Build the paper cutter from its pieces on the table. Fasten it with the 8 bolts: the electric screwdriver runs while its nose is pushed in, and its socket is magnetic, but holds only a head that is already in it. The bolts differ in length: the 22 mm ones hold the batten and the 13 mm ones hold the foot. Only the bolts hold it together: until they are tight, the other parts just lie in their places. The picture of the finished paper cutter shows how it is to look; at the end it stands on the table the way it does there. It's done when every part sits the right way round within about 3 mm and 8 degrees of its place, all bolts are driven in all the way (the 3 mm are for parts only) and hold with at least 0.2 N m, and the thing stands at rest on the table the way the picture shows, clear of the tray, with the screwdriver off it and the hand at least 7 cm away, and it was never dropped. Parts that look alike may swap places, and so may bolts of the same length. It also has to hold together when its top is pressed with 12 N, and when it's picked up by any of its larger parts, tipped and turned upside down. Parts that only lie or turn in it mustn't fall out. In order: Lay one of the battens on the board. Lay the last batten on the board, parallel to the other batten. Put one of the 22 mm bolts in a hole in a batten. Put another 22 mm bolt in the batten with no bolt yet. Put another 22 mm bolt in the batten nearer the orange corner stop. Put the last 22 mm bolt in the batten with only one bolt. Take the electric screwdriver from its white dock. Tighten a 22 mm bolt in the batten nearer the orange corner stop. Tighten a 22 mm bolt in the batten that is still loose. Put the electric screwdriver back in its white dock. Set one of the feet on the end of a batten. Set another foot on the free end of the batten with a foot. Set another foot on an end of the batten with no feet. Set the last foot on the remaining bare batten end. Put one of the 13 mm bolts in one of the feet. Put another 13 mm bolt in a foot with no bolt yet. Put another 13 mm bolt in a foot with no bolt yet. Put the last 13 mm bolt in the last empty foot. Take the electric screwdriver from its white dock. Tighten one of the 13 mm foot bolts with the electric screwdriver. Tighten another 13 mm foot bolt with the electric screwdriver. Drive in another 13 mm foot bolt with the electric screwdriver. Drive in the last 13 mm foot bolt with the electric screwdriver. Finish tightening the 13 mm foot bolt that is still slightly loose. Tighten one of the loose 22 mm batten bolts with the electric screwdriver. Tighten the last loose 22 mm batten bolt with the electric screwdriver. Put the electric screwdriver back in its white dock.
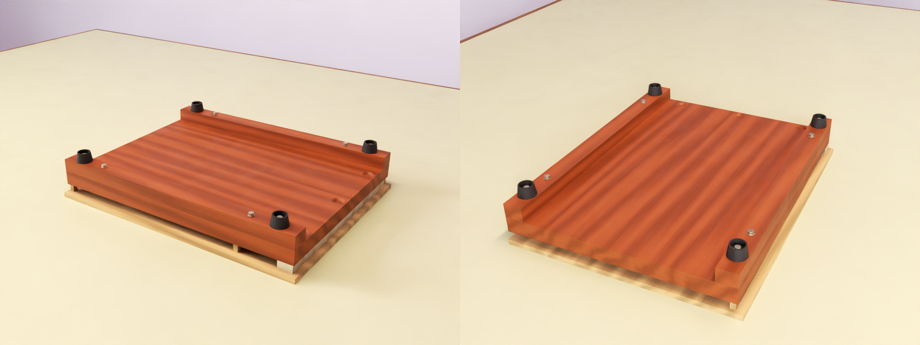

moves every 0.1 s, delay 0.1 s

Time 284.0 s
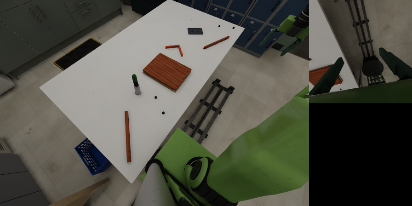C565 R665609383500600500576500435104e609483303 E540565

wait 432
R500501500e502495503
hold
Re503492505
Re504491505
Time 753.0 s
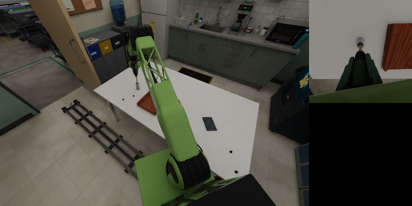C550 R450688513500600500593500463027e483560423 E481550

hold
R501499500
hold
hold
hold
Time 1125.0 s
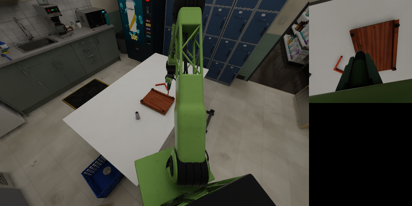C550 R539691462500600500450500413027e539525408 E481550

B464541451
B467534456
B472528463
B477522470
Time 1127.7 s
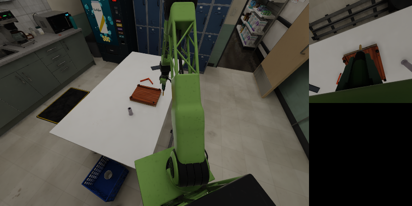C550 R517688452500600501464501407027e522519405 E481550

R457506478499491500500
R466511481499492500500
R478513485499495501500
R490512490499497501500
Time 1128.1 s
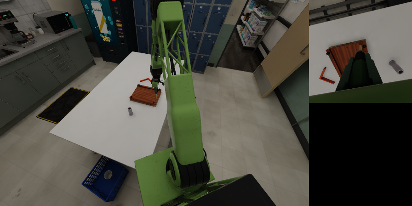C550 R502692444500600500475500403027e510521404 E481550

R498510495
R501506498
R501502500
hold
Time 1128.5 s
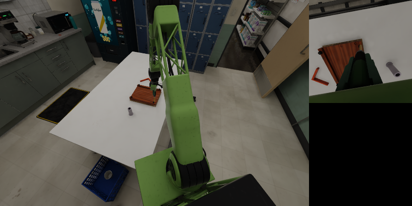C550 R502695443500600500476500403027e509523406 E481550

hold
hold
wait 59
R499501500500497500500
R498502501500492500500
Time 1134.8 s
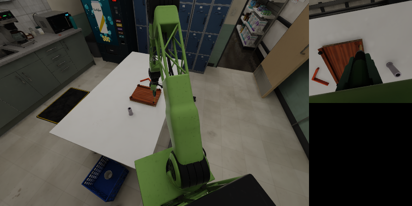C550 R502696443500600500478500402027e509523406 E481550

R497503502500488500500
R496504503500485500500
R496505503500485500500
R497505502500488500500
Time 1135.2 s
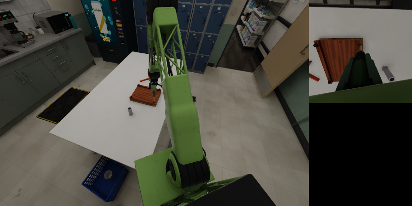C550 R500698444500600500501500400027e508525408 E481550

R499503501500493500500
R500502500
R500502500
R500502500
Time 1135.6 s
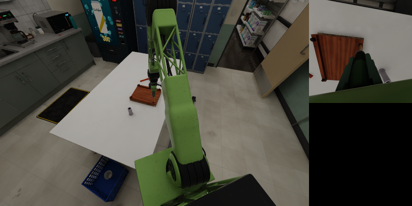C550 R500699444500600500505500400027e507526409 E481550

R500501500
R500501500
R500502500
hold
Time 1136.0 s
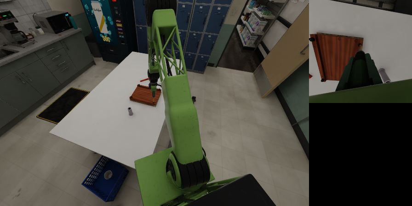C550 R499699444500600499505499400027e507527409 E481550

hold
hold
hold
hold
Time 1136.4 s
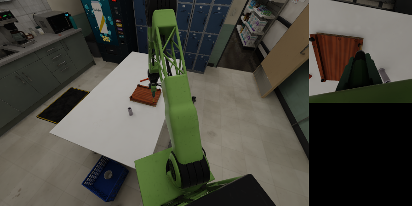C550 R500700444500600499505499400027e507527409 E481550

hold
R500499500
R500497500
R501494500
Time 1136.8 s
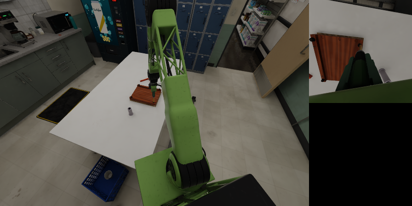C550 R500699444500600500505500400027e507526408 E481550

R503491499
R503491499
R503493499
hold
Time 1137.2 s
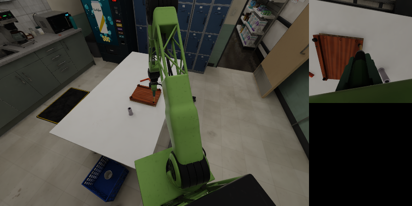C550 R501696444500600500505500400027e509524407 E481550

hold
hold
hold
hold
hold
hold
hold
R500499500
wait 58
R499501502
R497502503
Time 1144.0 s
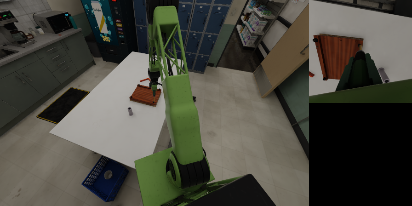C550 R501696444500600500505500400027e509524407 E481550

R497504504
R497505504
R498504503
R498503502
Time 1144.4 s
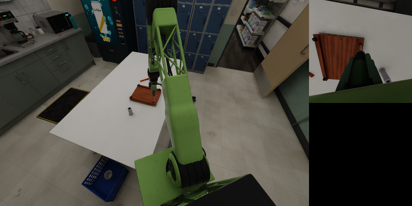C550 R499698446500600499505499400027e507526408 E481550

R499502501
R500501500
R500501500
R500501500
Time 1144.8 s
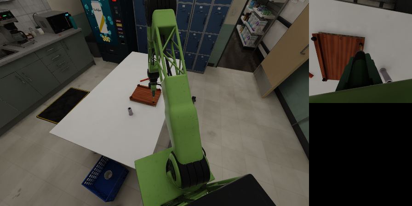C550 R499699446500600500505500400027e507527409 E481550

R500501500
R500500499
hold
hold
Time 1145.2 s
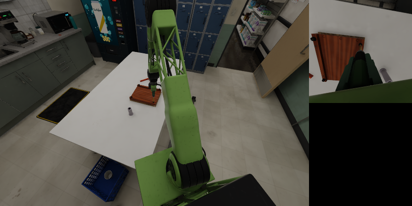C550 R499700446500600500505500400027e507527409 E481550

hold
hold
hold
hold
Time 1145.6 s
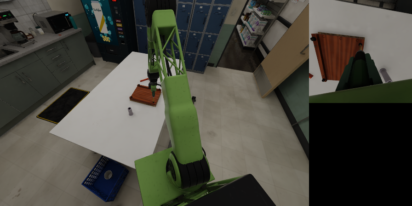C550 R499700446500600500505500400027e507527409 E481550

hold
R500499500
R500498499
hold
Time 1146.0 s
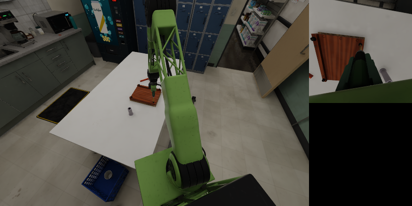C550 R499699446500600500505500400027e507527409 E481550

R500499499
R500499499
R500499498
R501499498
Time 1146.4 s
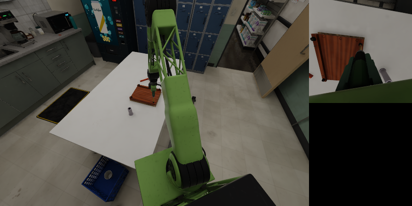C550 R499699445500600500505500400027e507527409 E481550

R501500498
R500500498
hold
R500500499
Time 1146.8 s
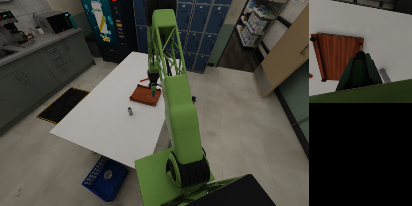C550 R499699444500600500505500400027e507526409 E481550

R501501499
hold
R500500500
hold
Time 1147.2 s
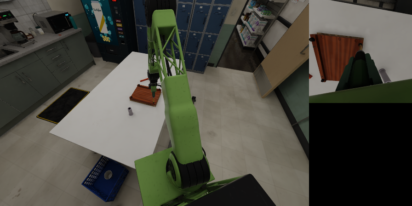C550 R499700444500600500505500400027e507527409 E481550

hold
hold
hold
hold
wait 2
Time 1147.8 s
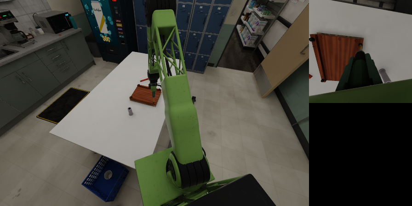C550 R499700444500600500505500400027e507527409 E481550

hold
hold
hold
hold
